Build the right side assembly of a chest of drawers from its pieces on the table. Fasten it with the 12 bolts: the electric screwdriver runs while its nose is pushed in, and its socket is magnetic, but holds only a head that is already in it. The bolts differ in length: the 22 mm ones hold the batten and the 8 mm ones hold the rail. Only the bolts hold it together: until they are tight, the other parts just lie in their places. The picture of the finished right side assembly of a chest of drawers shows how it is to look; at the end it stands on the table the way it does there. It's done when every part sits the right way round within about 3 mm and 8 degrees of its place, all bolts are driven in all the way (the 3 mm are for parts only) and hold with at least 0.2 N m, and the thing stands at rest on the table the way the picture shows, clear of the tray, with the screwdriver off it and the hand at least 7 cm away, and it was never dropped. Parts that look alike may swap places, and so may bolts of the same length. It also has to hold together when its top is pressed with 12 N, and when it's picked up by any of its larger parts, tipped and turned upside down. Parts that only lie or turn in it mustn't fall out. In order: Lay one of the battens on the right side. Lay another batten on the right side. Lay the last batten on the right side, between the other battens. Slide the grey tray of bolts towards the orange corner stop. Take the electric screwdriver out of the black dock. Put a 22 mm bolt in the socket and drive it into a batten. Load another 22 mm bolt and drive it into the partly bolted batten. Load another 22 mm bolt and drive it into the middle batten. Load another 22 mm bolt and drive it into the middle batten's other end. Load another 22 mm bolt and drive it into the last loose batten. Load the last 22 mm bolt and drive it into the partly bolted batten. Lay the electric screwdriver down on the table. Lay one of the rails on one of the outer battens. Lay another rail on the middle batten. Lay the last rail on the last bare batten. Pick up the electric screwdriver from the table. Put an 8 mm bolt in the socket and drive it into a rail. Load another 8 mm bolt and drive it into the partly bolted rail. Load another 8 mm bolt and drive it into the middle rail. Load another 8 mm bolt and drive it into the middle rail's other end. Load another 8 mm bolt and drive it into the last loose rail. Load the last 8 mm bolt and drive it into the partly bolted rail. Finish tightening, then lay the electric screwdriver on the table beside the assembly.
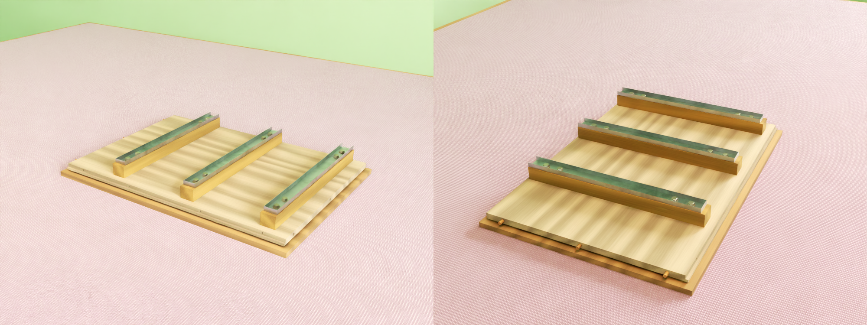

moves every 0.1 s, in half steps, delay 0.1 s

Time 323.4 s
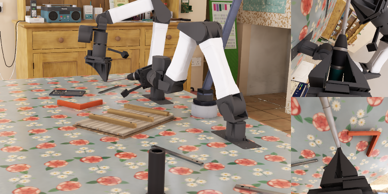C513 R459599740494599491462490408001 L496582730481489598476404485034

R511488500
L499464497510498513500
R512490498
hold
hold
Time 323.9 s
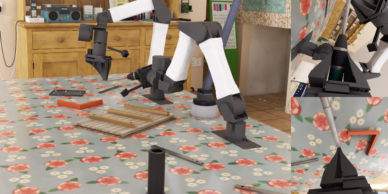C513 R459598740493599492462490408001 L497582730481489598477404485034

hold
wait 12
R524494495497500481500 L490472493508494508500
R541492491495496461500 L479478489506486507500
R548492490495494446500 L475480487507484505500
R548492490496494438500
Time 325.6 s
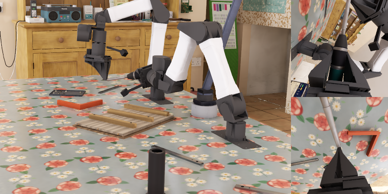C513 R459598740499600492461492408001 L496582730480489597478404484034

R548488490488496447500
R547486492474500465500
R547484492460506481500
R544484488450508494500
R537484485445510503500
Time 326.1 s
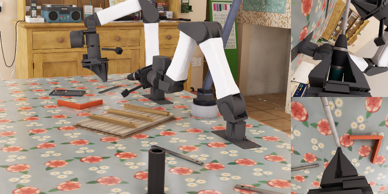C513 R460599740513598483458490410001 L496583730480490597477404485034

R532484481440508507500
R528484479442508508500
R525484478445506507500
R524482480455502505500
hold
